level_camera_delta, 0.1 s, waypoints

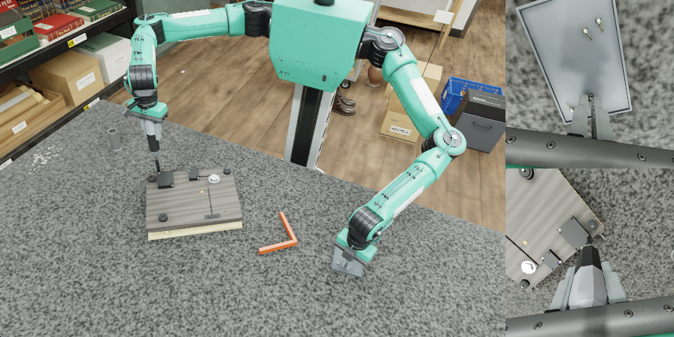R -286 745 915, 0 100 0, -95 0 32, 32. L 354 976 596, -1 100 -2, 74 0 -67, 6. Base. Camera 1751, 4 69 72, 100 -6 0

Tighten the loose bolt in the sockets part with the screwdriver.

R500502500500502501490 L500500499501500500502 B500501500
